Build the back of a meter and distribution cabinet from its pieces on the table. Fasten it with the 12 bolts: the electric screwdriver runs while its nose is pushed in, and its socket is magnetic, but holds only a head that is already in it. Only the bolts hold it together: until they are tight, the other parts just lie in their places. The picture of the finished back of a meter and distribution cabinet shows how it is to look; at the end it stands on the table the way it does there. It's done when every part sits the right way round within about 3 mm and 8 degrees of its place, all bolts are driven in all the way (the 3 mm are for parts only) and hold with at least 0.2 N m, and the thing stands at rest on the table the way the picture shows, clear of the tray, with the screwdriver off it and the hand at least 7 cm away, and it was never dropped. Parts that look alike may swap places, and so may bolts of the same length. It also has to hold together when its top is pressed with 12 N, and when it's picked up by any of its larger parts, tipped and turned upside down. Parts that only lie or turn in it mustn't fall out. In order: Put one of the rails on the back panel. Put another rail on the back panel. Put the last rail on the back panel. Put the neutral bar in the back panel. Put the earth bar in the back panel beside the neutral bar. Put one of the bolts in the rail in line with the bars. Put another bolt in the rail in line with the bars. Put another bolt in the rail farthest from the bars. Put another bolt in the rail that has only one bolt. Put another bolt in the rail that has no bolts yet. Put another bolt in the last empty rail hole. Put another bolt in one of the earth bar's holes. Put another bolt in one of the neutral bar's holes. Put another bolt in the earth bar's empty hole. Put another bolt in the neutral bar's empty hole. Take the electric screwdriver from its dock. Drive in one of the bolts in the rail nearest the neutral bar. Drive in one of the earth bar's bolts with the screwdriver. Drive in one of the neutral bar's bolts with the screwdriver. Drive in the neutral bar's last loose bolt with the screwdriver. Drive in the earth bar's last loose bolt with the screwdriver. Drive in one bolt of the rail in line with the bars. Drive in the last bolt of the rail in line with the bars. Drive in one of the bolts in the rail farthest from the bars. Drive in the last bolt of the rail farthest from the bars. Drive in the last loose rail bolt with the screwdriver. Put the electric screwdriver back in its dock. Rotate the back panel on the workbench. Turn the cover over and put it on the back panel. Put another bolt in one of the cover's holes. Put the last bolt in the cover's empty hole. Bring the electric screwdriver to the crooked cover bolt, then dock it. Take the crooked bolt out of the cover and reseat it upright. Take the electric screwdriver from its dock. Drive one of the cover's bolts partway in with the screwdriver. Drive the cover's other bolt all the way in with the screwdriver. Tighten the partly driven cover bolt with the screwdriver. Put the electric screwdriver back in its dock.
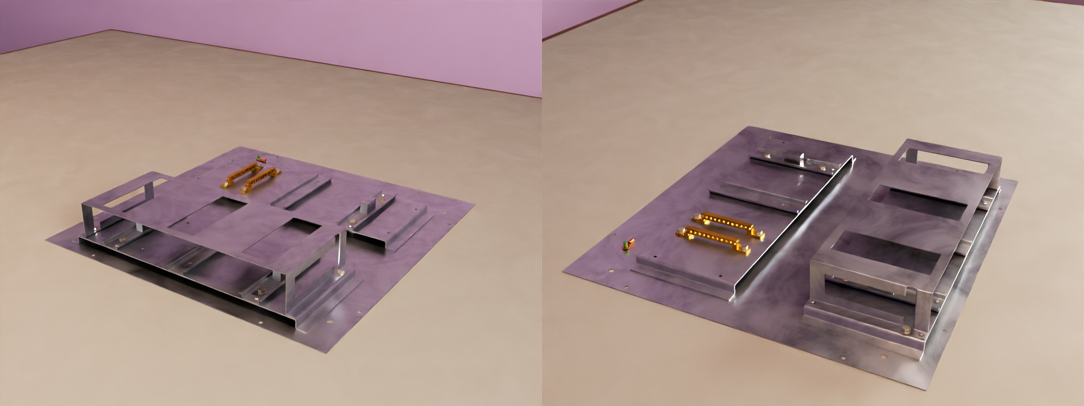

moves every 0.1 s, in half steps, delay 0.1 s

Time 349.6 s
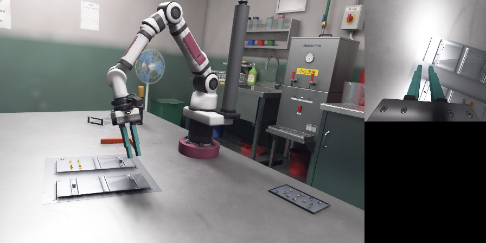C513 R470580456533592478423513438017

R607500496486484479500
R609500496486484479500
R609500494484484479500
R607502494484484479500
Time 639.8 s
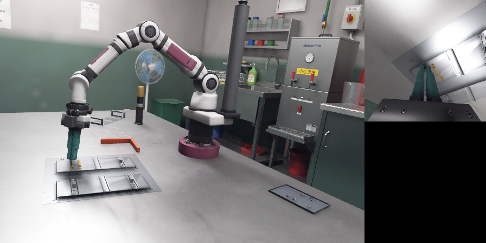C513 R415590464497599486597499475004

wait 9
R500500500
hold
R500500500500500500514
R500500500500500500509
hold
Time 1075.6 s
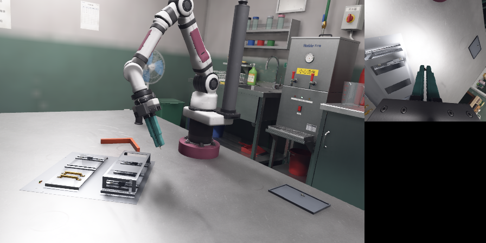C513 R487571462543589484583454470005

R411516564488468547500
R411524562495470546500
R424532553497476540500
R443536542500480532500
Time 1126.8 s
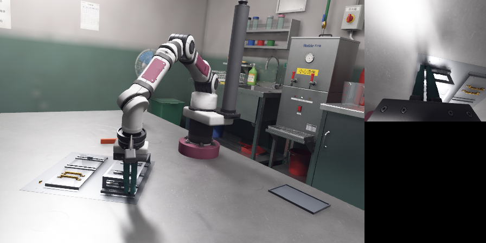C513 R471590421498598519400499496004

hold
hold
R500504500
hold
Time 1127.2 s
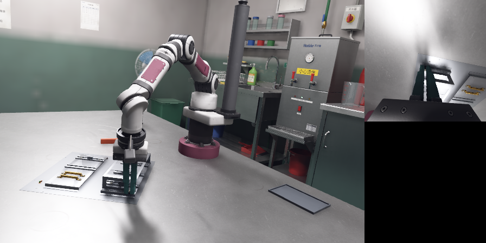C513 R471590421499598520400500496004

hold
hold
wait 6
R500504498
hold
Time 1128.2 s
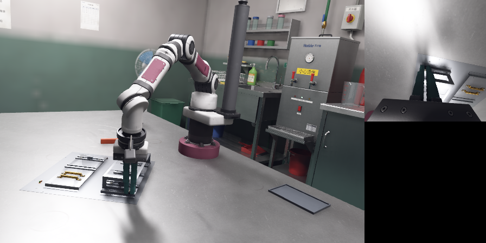C513 R471590421498598520400499496004

hold
R500504500
R500504502
hold
R498504500
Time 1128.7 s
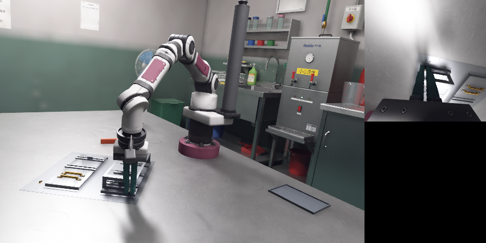C513 R471590421498598519400499496004

hold
hold
R500504498
hold
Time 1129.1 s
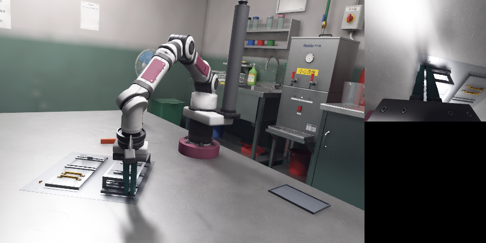C513 R471590421499598520400500496004

R500504500
hold
hold
hold
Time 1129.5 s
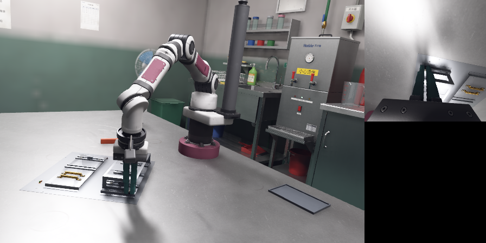C513 R471590421498598520400499496004

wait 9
R500502500500500500509
hold
R498500500
hold
hold
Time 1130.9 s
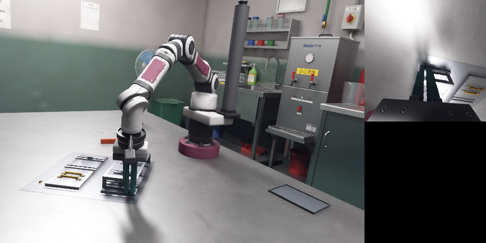C513 R471590421498598520400499496005

R500500500500500500509
hold
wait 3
R500500500500500500514
R500500500500500500508
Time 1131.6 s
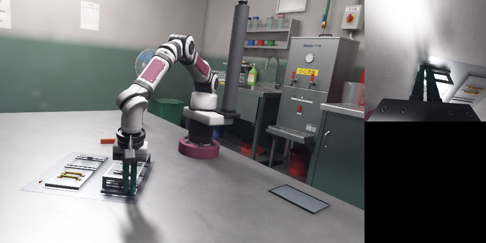C513 R471590421499598520400499496012

R500500500500500500497
hold
hold
R500500500500500500497
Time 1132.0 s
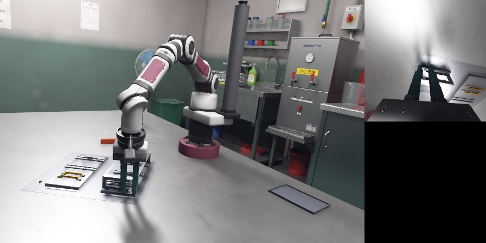C513 R471590421499598520400499496016

hold
hold
hold
hold
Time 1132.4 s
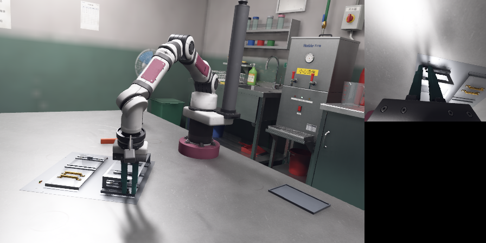C513 R471590421499598520400499496013

hold
hold
hold
hold
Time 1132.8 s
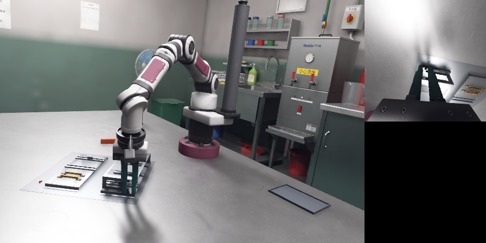C513 R471590421499598520400499496013

hold
hold
hold
hold
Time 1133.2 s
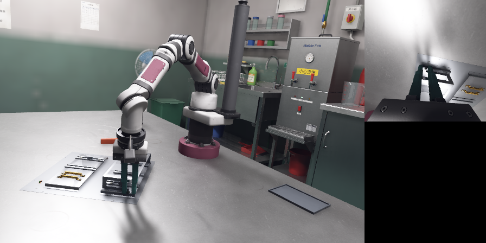C513 R471590421499598520400499496013

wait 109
R500498500
R500496500500502500500
R500494498
R500492498500504500500
R500492498498510500500
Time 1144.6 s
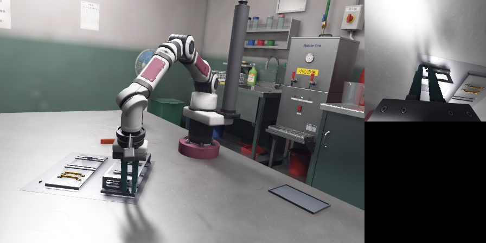C513 R471589421499598520400499497013

R498492498496516502500
R496496498494522502500
R498500498494528500500
R498500498492532499500
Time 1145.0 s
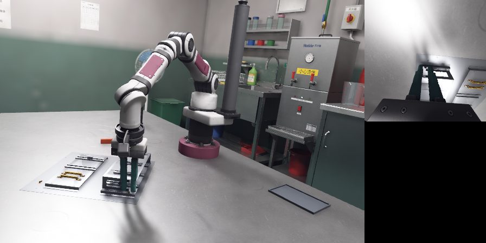C513 R471588421501599516401499511013

R496500498492532501500
R496500498494528502500
R498500498496522500500
R498500500496516500500
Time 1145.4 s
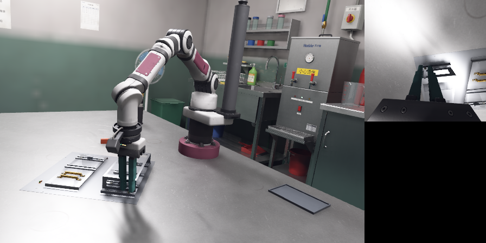C513 R470588420503599511406499533013

R498500500498510502500
hold
hold
hold
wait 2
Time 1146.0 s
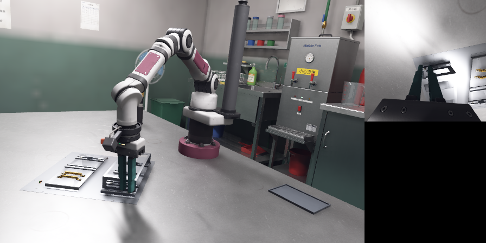C513 R470588420503599510408499538013

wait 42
R500502500
R500504500
R500506500
R500506502
R500508502
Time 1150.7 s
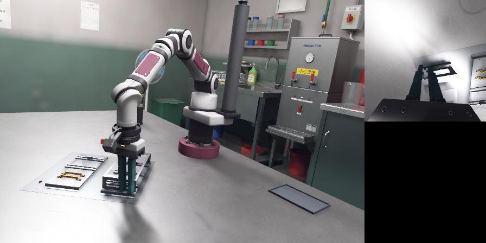C513 R470589420503599510408499538013

R500510502
R500508502
R500506502
hold
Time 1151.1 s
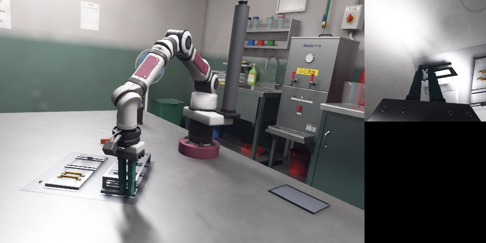C513 R470591421503599510408499538013

R500502500
hold
hold
hold
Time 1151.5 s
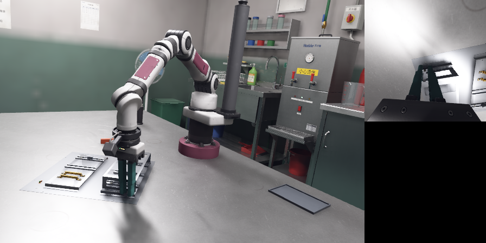C513 R470591421503599510408499539013

hold
hold
hold
hold
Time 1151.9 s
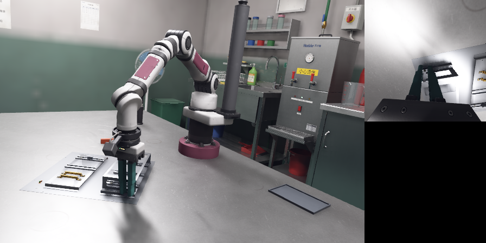C513 R470591421503599510408499539013

R500500500500500500497
R500500500500500500496
R500500500500502500508
R498500500500502500497
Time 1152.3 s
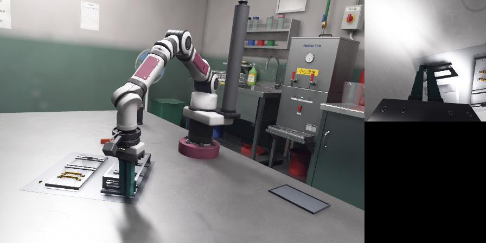C513 R470591421503599510408499539008

R498500500500500500500
R500500500500498500497
hold
R500500500500500500497
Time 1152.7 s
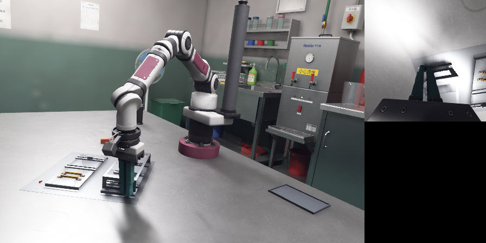C513 R470591421503599510408499539006

hold
hold
R500500500500500500508
hold
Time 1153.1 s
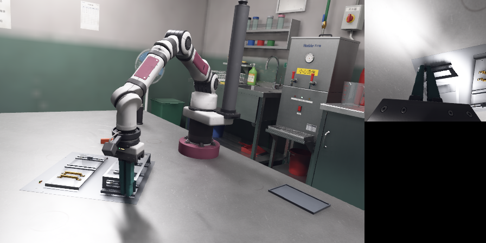C513 R470591421503599510408499539006

hold
hold
hold
hold
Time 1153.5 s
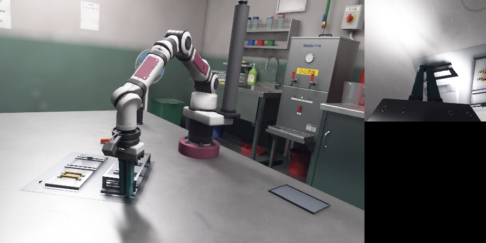C513 R470591421503599510408499539006

hold
hold
hold
hold
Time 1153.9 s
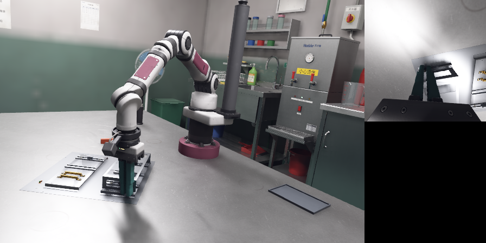C513 R470591421503599510408499539006

hold
hold
hold
hold
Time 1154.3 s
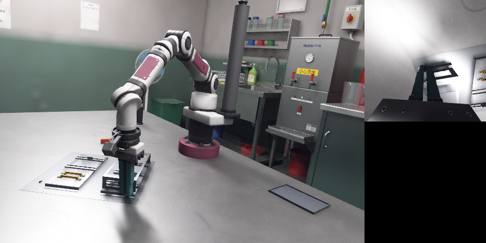C513 R470591421503599510408499539006

hold
hold
hold
hold
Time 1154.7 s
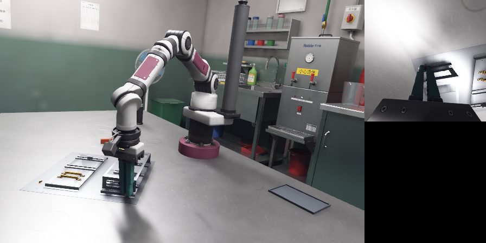C513 R470591421503599510408499539006

hold
hold
hold
hold
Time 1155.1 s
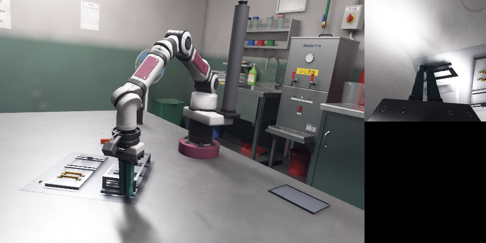C513 R470591421503599510408499539006

hold
hold
hold
hold
